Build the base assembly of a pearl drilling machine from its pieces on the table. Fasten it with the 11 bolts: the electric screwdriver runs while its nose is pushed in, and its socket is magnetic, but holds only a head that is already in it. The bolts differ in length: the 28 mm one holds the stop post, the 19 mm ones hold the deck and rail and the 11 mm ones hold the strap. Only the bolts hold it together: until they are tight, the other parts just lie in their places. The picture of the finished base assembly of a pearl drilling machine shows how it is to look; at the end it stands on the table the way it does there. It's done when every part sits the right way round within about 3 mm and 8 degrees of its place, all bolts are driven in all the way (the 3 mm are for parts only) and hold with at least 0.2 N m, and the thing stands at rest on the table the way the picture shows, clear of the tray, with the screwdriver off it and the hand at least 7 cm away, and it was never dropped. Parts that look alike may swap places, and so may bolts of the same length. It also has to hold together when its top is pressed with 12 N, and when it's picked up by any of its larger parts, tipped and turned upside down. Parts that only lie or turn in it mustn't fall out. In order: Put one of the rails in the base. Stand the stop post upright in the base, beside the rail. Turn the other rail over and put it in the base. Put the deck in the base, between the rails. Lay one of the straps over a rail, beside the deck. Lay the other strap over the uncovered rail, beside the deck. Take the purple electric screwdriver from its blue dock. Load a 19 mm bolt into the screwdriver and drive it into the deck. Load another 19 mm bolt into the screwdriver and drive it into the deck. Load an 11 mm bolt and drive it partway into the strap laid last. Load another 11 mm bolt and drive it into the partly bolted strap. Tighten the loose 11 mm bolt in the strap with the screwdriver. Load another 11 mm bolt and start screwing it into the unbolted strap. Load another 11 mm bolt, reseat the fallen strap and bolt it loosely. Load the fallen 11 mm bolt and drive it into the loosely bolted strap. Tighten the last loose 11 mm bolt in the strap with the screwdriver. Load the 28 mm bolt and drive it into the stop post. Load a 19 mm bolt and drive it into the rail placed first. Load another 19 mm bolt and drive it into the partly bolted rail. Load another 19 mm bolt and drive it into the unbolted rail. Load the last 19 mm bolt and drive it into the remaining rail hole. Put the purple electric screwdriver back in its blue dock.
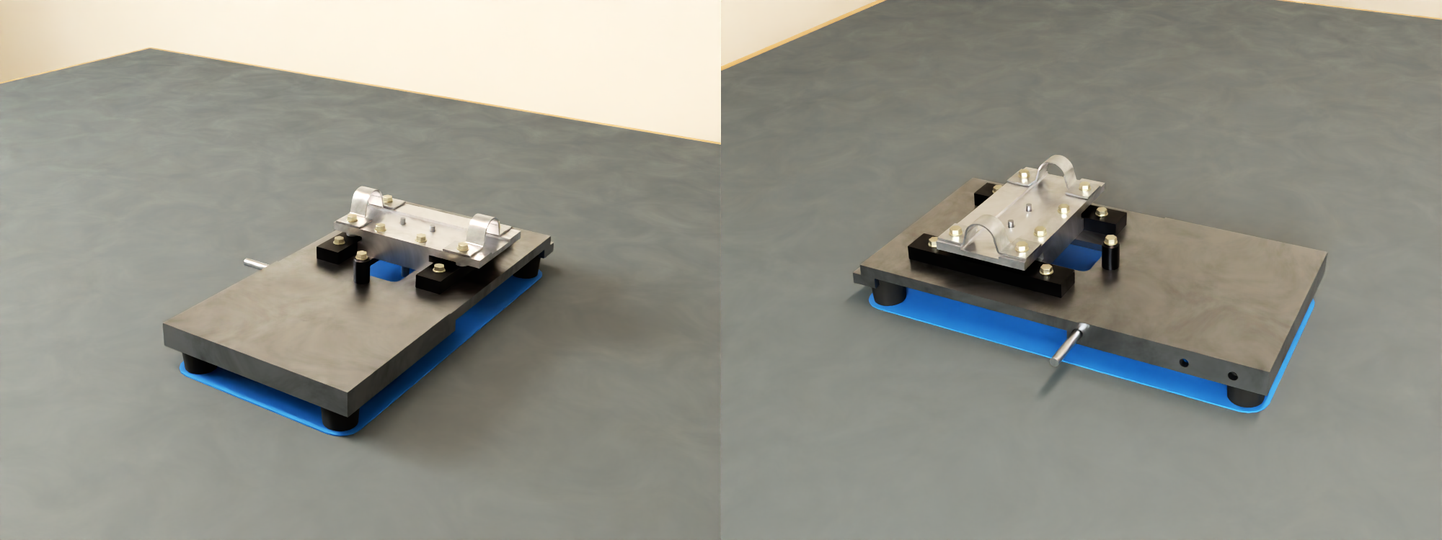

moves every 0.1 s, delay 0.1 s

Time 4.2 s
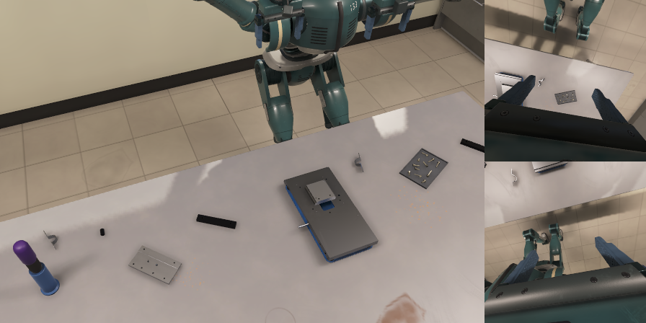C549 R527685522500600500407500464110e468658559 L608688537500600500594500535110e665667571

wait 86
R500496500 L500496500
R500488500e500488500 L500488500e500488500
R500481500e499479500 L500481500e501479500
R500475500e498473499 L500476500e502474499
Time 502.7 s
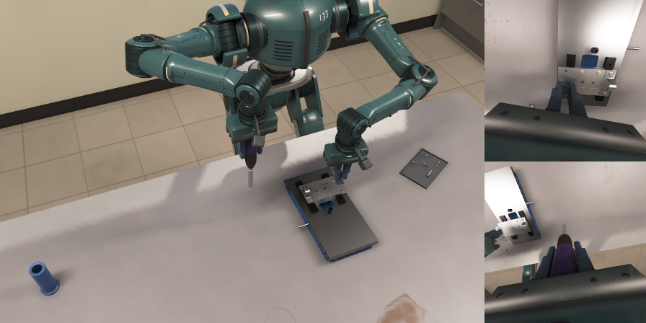C549 R505705431498600506407500464035e442658465 L572753449501600499403501476013e627704499

L501510498500491501500
L500509500
L501506500
hold
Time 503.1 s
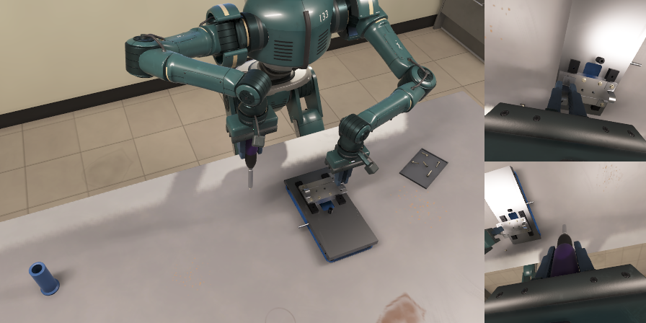C549 R505705431498600506407500464035e442658465 L573757448500600500406500465013e627706500

L500500500
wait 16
L500502500
L500505500
L500506499
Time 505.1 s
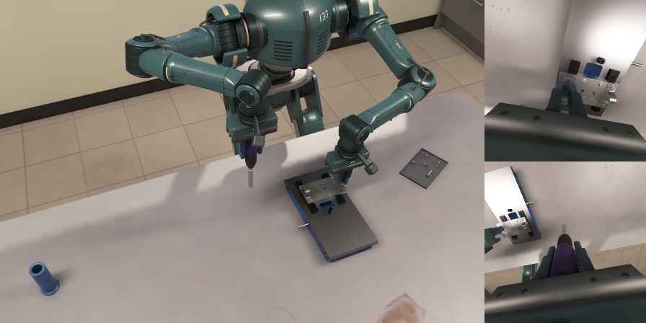C549 R505705431498600506407500464035e442658465 L573757448500600499406500465013e627706500

L501506499
L500504500
L500503501
L500503502
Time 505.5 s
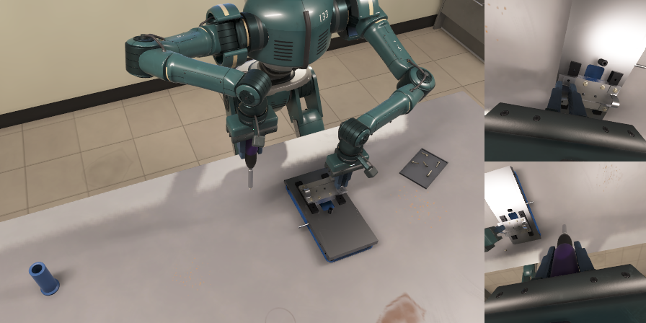C549 R505705431498600506407500464035e442658465 L573760448500600500406500465013e627707500

L500503502
L500503502
L500503502
L500500500
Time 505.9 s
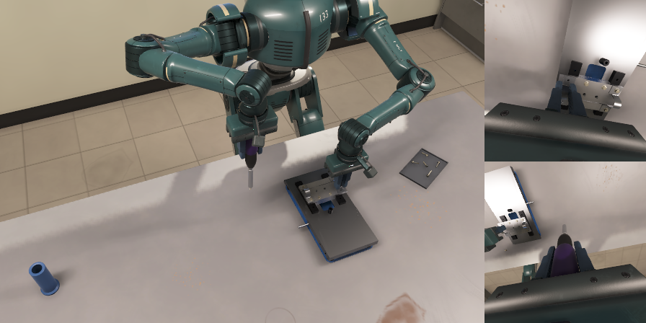C549 R505705431498600506407500464035e442658465 L573761448500600499406500465013e627708500

hold
hold
hold
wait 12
L500500500500500500514
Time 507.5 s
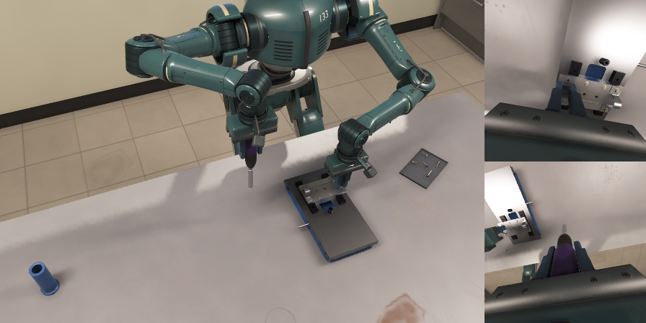C549 R505705431498600506407500464035e442658465 L573761448500600499406500465013e627708500

L500500500500500500509
hold
hold
hold
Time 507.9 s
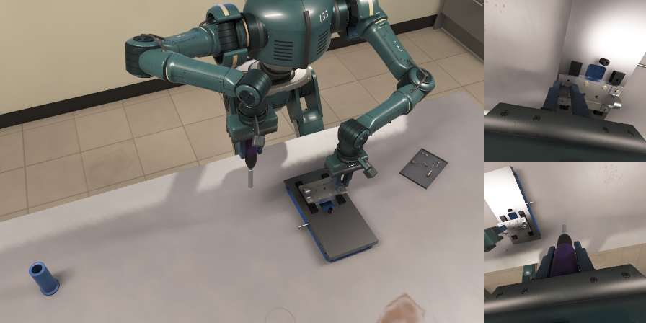C549 R505705431498600506407500464035e442658465 L573761448500600500406500465022e627708500

hold
hold
hold
hold
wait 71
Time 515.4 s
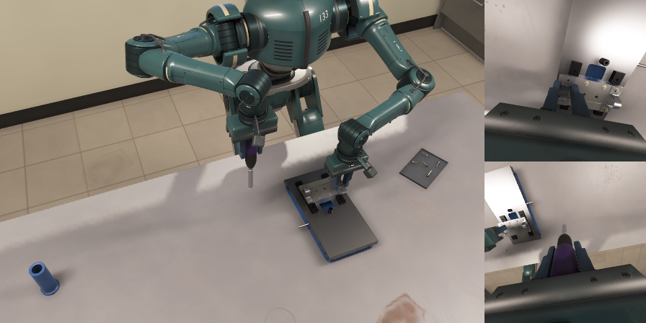C549 R505705431498600506407500464035e442658465 L573761448500600500406500465022e627708500

hold
hold
hold
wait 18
R507500502 L500494500
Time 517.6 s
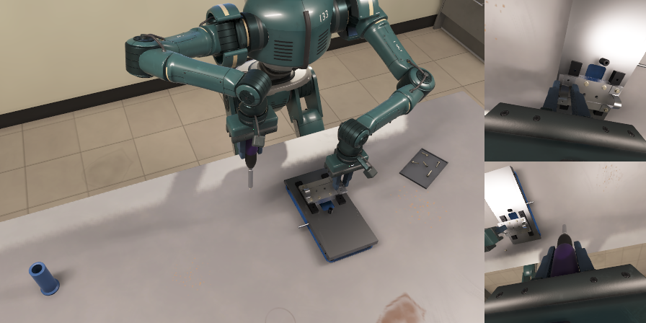C549 R505705431498600506407500464035e442658465 L573761448500600500406500465022e627708500

R517501504 L500487501
R530502507 L503482507500505500500
R540502509 L507481515501514500500
R546504510e534490486 L512487527501524500500
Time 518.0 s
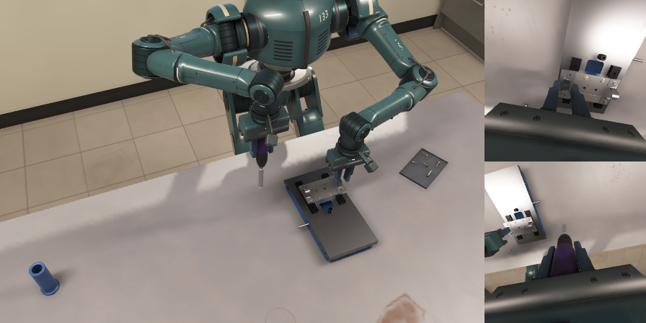C549 R515706433498600506407500464035e447656463 L574755450500600499404500470022e629706500

R549505510 L515497538500533500489
R550506510 L517505544500540500500
R550507510 L517509545501543500500
R550508510e544496492 L517513545501543500500
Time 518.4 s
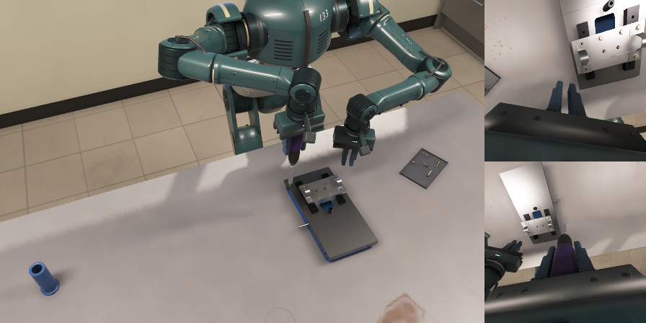C549 R536709437497600506407500464035e463653457 L580754467500600499402500522011e640704508

R550509510 L517517544501543500500
R550510510 L516519541501540500500
R549511511 L514520536501536500500
R543513510e541504501 L512521528501529500500
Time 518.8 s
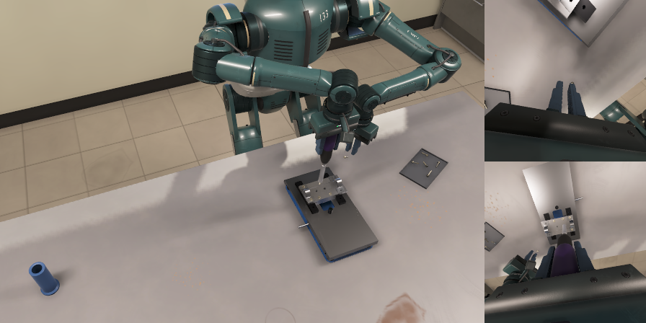C549 R558714441497600507407500464035e483653453 L587761485500600500433500574011e652705521

R536514508 L509520520501522500500
R526513505 L505517513500514500500
R517512503 L502514507500507500500
R508511501 L501509502
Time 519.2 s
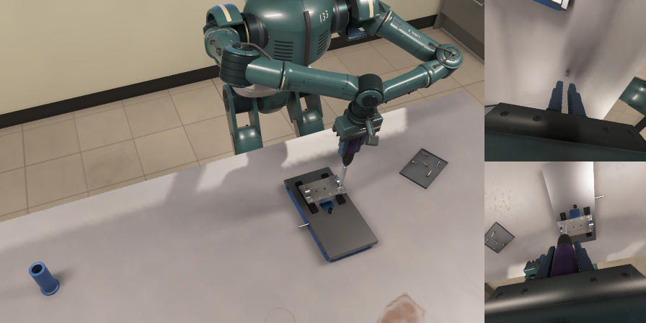C549 R572720445498600506407500464035e499656454 L591770493499600500457500590011e657707528

R502510500 L501504500
R500506499 L500500500500500500500
hold
R499500500
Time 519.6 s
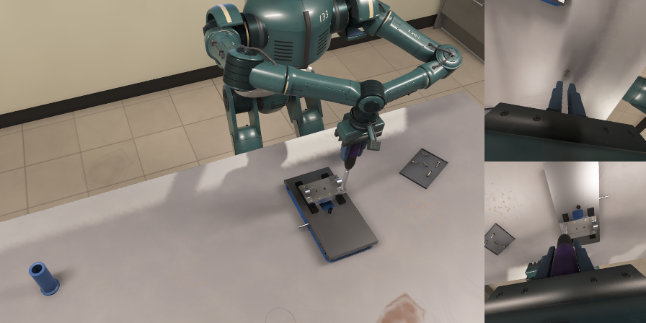C549 R573724445498600506407500464035e501658453 L591771493500600501458499591011e657708529

hold
hold
R500499500
hold
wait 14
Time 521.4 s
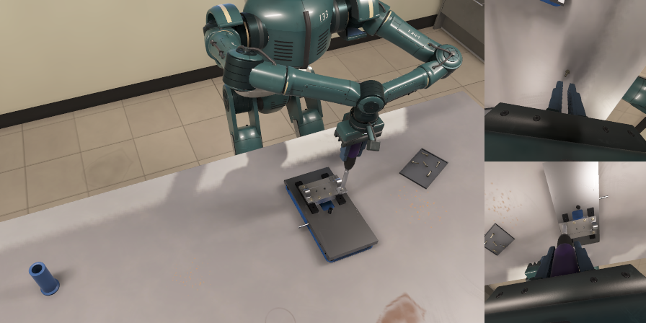C549 R573724445498600506407500464035e501658453 L591771493500600501458499591011e657708529

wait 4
R500501501
R499503503
R498505504
R499504502
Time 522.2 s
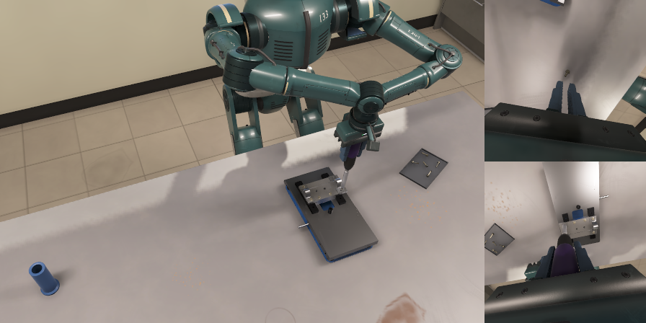C549 R573725445498600506407500464035e501659453 L591771493500600501458499591011e657708529

R500502501
R500501501
R500501500
R500502500
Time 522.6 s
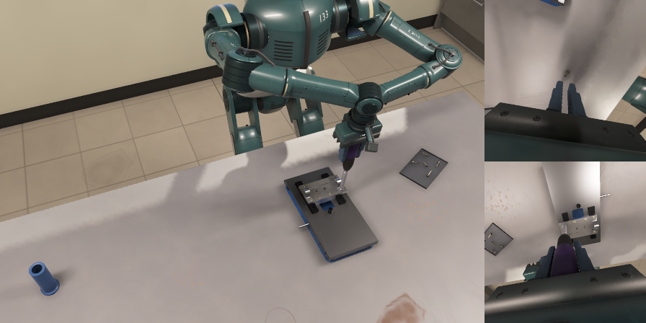C549 R573726446498600506407500464035e501659453 L591771493500600501458499591011e657708529

R500502500
R500501500
R500500499
hold
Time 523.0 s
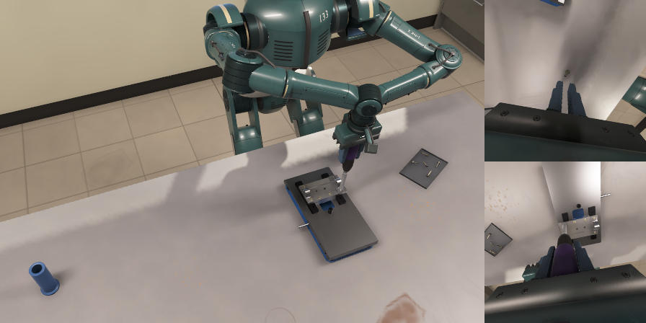C549 R573727446498600506407500464035e501660453 L591771493500600501458499591011e657708529

R500500500
hold
hold
hold
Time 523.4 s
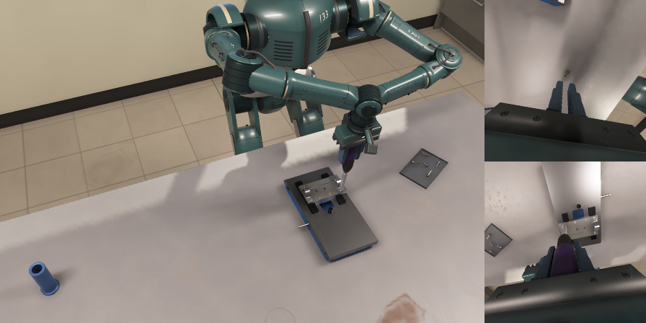C549 R573728446498600506407500464035e501660453 L591771493500600501458499591011e657708529

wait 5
R500500500
hold
R500500500
R501500500
hold
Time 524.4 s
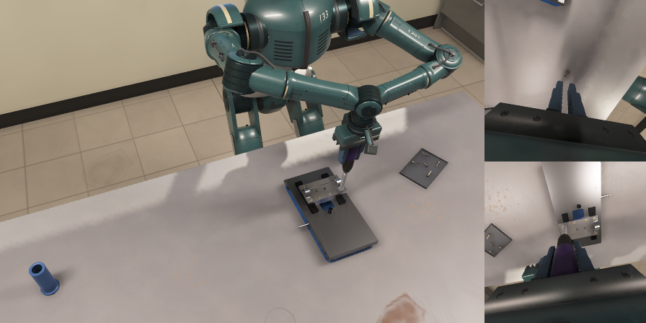C549 R573728446498600506407500464035e501660453 L591771493500600501458499591011e657708529

hold
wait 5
R499500501
R499502502
R498504502
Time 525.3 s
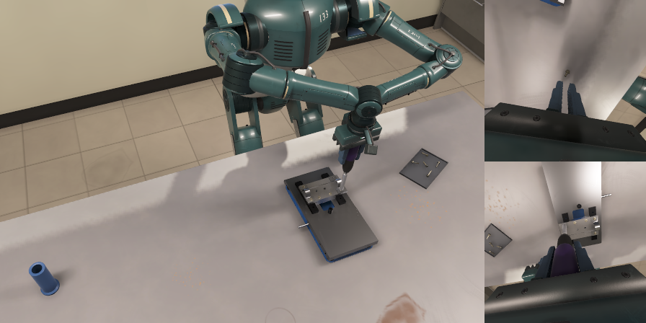C549 R573728446498600506407500464035e501660453 L591771493500600501458499591011e657708529

R498506501
R498506501
hold
R499505501
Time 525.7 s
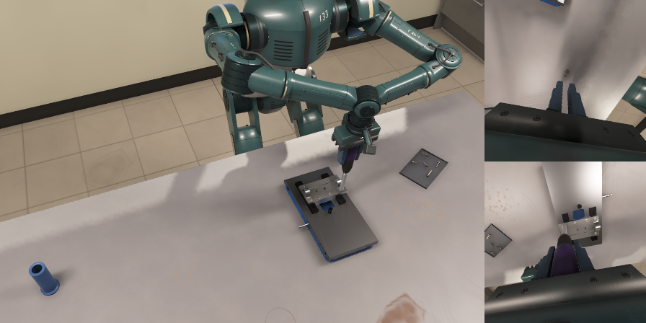C549 R573729446499600505407501464035e500661452 L591771493500600500458499591011e657708529

hold
hold
hold
hold
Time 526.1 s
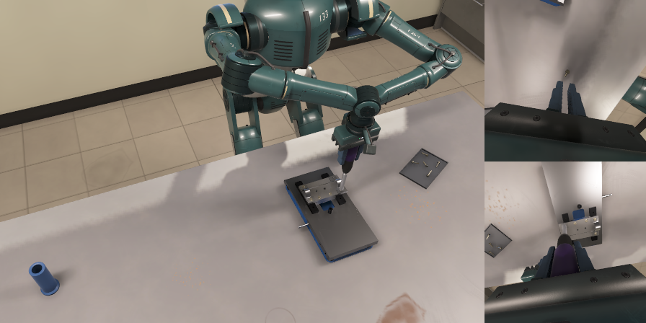C549 R573729446499600505407501464035e500661453 L591771493500600500458499591011e657708529

hold
hold
hold
hold
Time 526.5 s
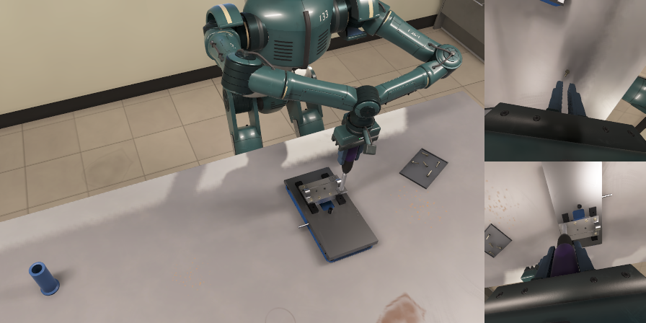C549 R573729446499600505407501464035e500661452 L591771493500600500458499591011e657708529

hold
hold
hold
hold
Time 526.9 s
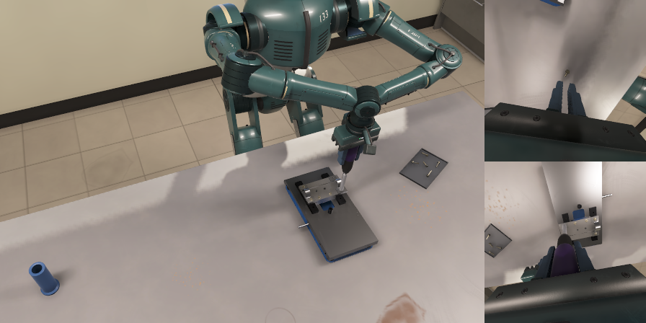C549 R573729446499600505407501464035e500661452 L591771493500600500458499591011e657708529

hold
hold
hold
hold
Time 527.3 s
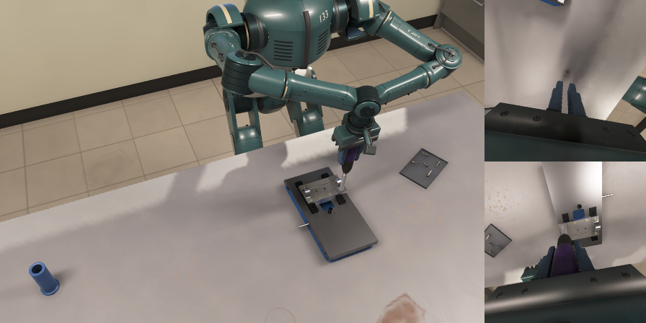C549 R573729446499600505407501464035e500661452 L591771493500600500458499591011e657708529

hold
hold
hold
hold
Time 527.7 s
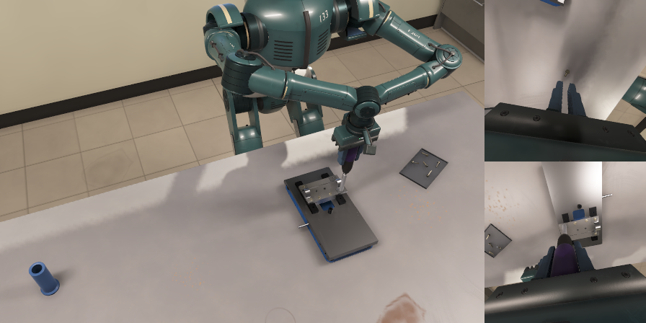C549 R573729446499600505407501464035e500661452 L591771493500600500458499591011e657708529

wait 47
L500501500500501500500
L498502498500504500500
L497503497500507500500
L496503496500509500500
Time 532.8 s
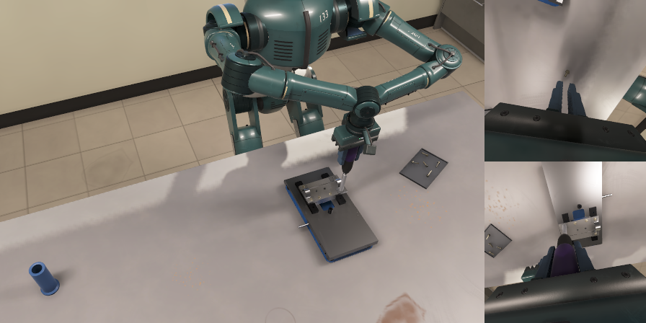C549 R573729446499600505407501464035e500661452 L591771493500600500461499592011e656708529

L497502497500510500500
L497502497500509500500
L498504498
L499506500
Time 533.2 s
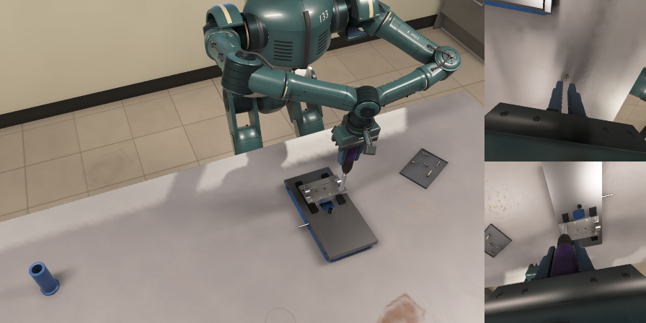C549 R573729446499600505407501464035e500661452 L589772491500600500474500596011e655708527

L500506501
L500506500
L500505499
L500505499
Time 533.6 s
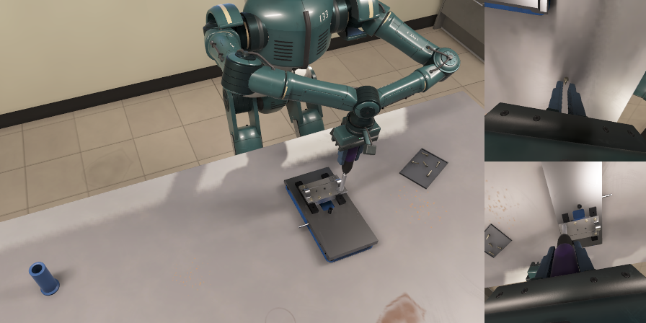C549 R573729446499600505407501464035e500661452 L589775492500600500474499597011e655709527

L501504500
L501503500
L500502500
R500499500500500500500 L500500500
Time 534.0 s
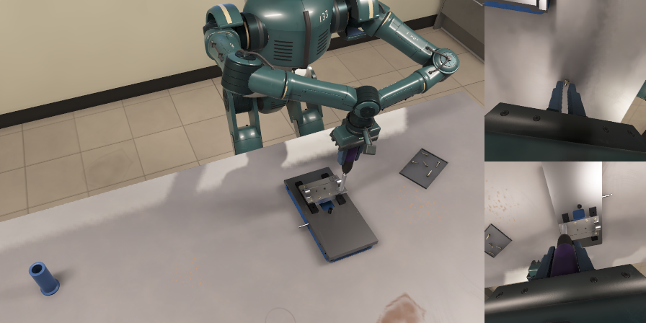C549 R573729446499600505407501464035e500661452 L589776491500600500474500597011e654710527

hold
hold
hold
hold
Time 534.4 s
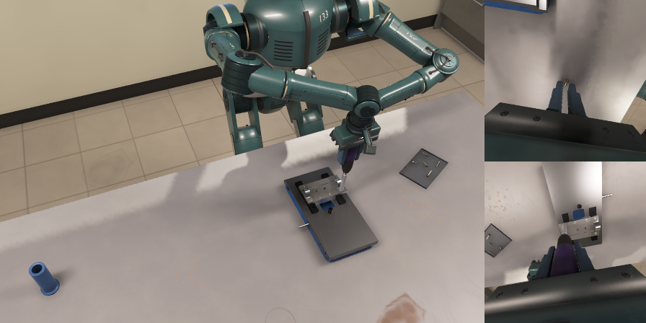C549 R573729446499600505407501464035e500661453 L589776491500600500474500597011e654710527

hold
L500500500500500500489
hold
hold
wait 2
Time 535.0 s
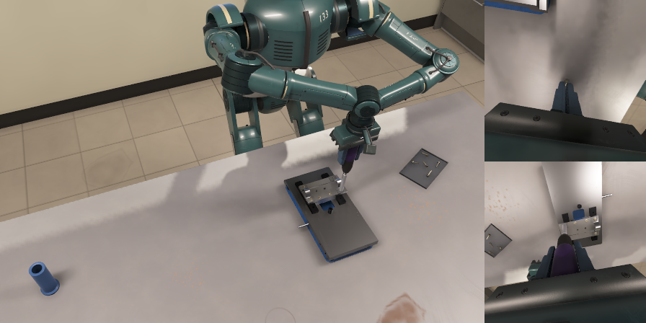C549 R573729446499600505407501464035e500661453 L589776491500600500474500597003e654710527

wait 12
R500499500 L500498500
R500492500 L501489500
R501482500 L501479499
R503471503 L499471499
R507466507 L499468498499500502500
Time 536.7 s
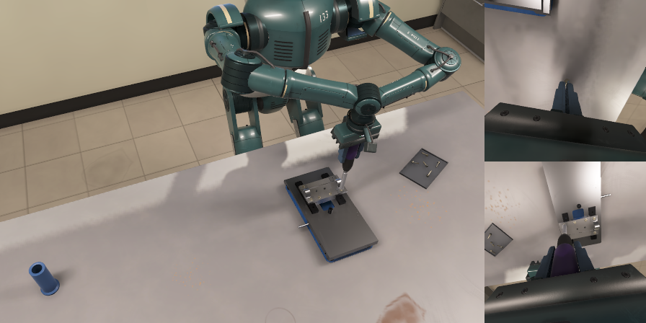C549 R573726446499600506407501464035e500659453 L589772491500600500474500597003e655708527

R514461513 L500467492495499512500
R519460519501500501500 L501469485491498524500
R520464522 L503475478488497535500
R519472520e519486513 L504480471485496542500
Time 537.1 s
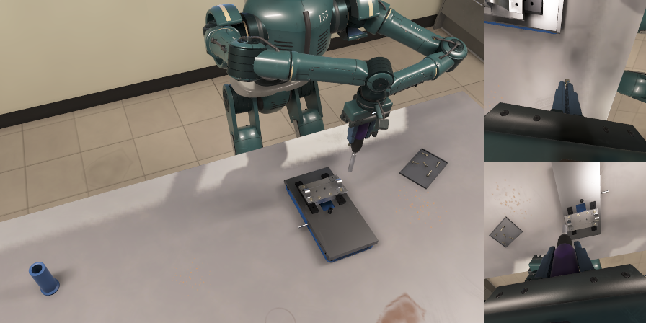C549 R578710451498600506407500464035e505653457 L589758488482598493473502596003e661703534

R516485516 L503482467484496544500
R513496513 L503483466485496543500
R507504507 L504485465486496541500
R503507502 L503487465487496539500
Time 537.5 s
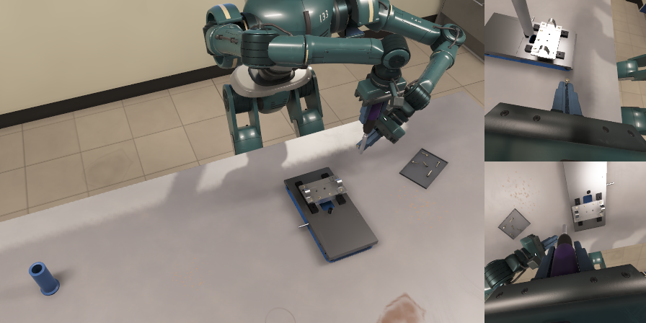C549 R585703459498600506407500464035e512649461 L590749475429565473466502594003e666706554

R501506500 L494490471489497531500
L486493478493498521500
L483496486497499510500
L486499493
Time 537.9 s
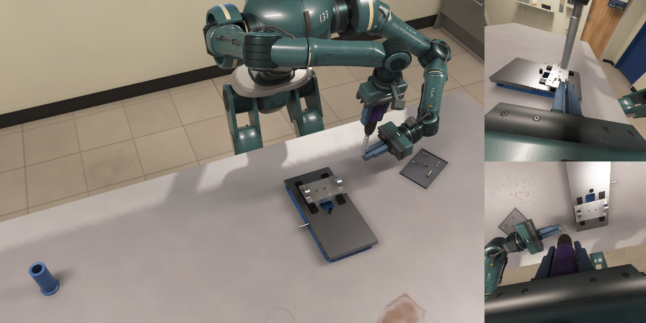C549 R586705459498600507407500464035e512650461 L588744462410523463462500592003e660721554

L492500497
hold
hold
hold
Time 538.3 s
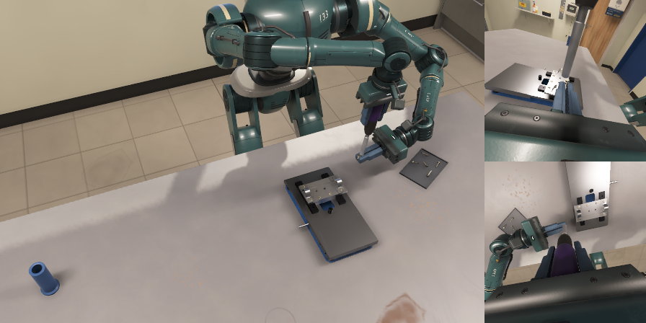C549 R586705459498600506407500464035e512650461 L585744460410520462461499592003e658723551

L500501501499500501500
hold
L500500500500500500500
hold
hold
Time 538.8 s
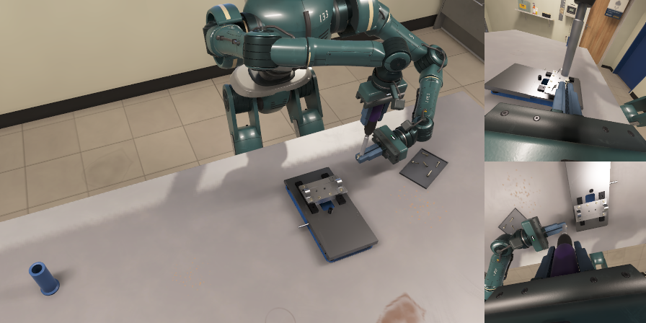C549 R586705459498600506407500464035e512650461 L585744460410520462461500592003e658723552

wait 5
R499499501
R498500502
R496501503
R497502502
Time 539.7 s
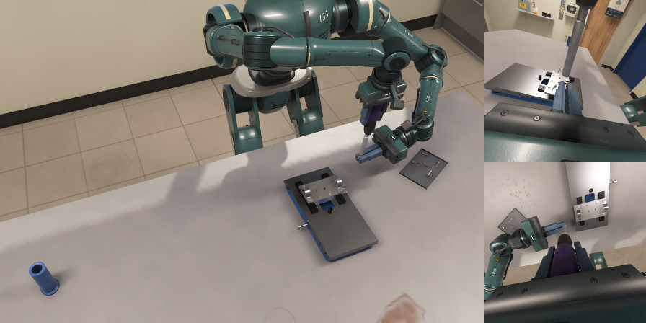C549 R585705460498600506407500464035e512650460 L585744460410520462461500592003e658723551

R499503501
R500504501
R500504500
R500503500
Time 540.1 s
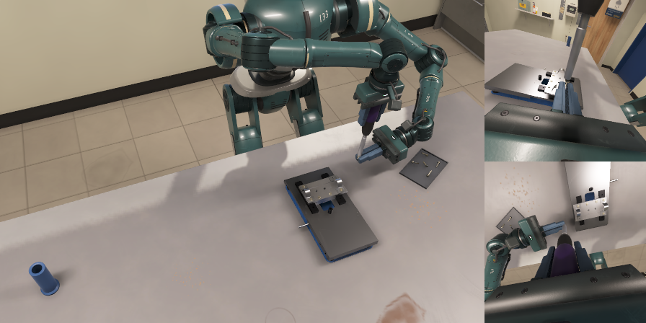C549 R585707461498600506407500464035e511650460 L585744460410520462461500592003e658723551

R499504501
R499504501
R500504501
R500504501
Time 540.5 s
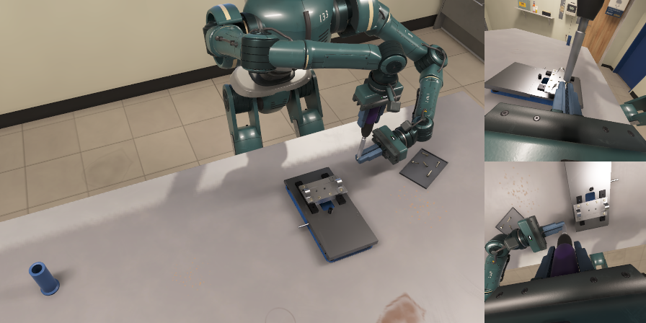C549 R585708461498600506407500464035e511651460 L585745460410521462461500592003e658723551

R500504501
R499504501
R499505500
R500505501501500500500
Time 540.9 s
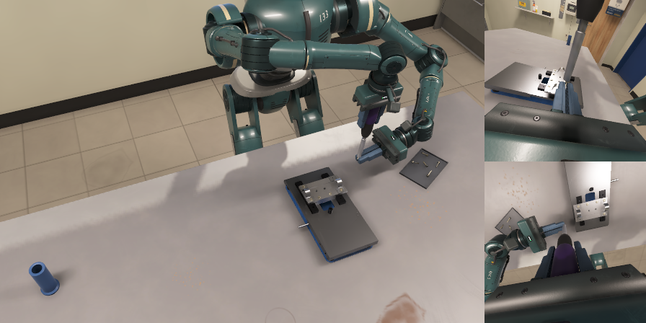C549 R585709461498600506407500464035e511651460 L585745460410521462461500592003e658723551

R501505501 L499497500
R500505500
R500504500
R500502500
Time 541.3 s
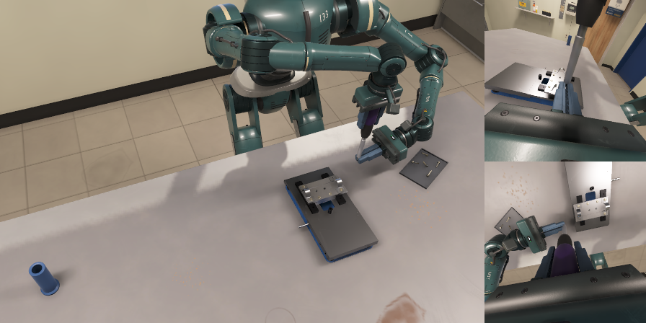C549 R585709461498600507407500464035e511652459 L584744460410521462461500592002e658723551

R500498500
hold
hold
hold
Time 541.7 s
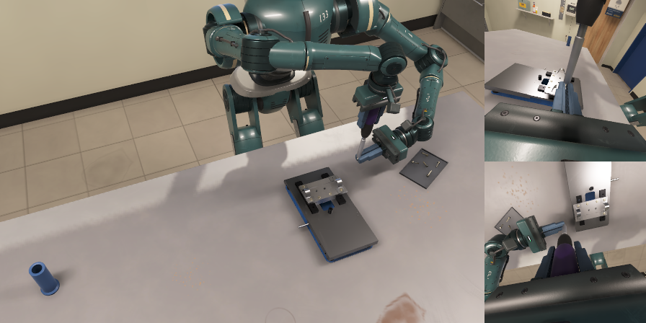C549 R585709461498600507407500464035e511651459 L584744460410520462461500592003e658723551

hold
hold
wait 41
L500499500500500500515
L500499500500500500510
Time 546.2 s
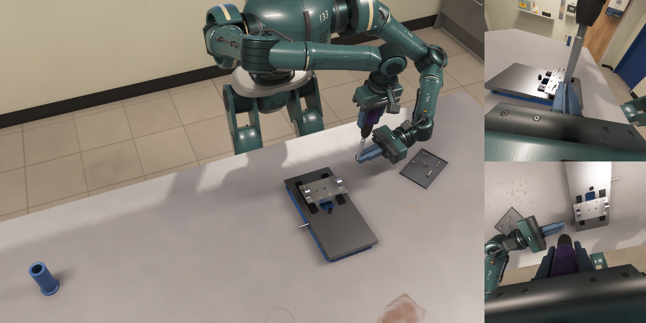C549 R585709461497600507407500464035e511651459 L585744460410520462461500592003e658723551

hold
R500500501
hold
R497499499 L505500503
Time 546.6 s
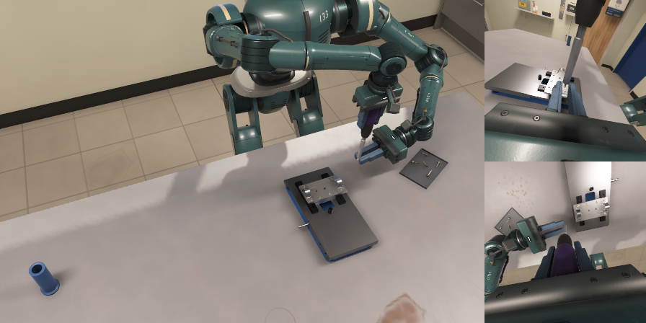C549 R585709461498600506407500464035e511651459 L585744460410520462461500592013e658723551

R493496497 L512501506
R485499494e485496497 L521504508504499496500
R476505492 L530508510509499490500
R472515492 L539511510515498483500
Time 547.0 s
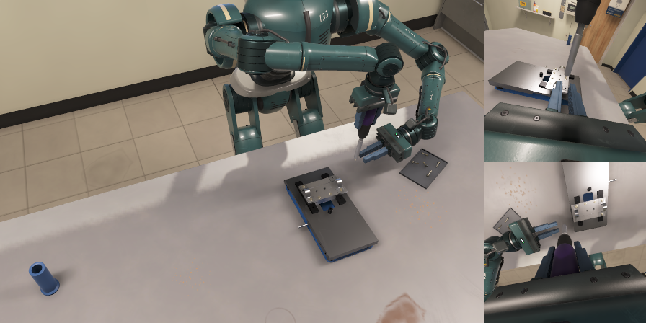C549 R581709459498600507407500464035e508651458 L590744462410523462461498592013e660721554

R472524494 L547515509520496477503
R479526496 L555518509523493473500
R488522498 L559520511524491470500
R495516500 L560521511524490468495
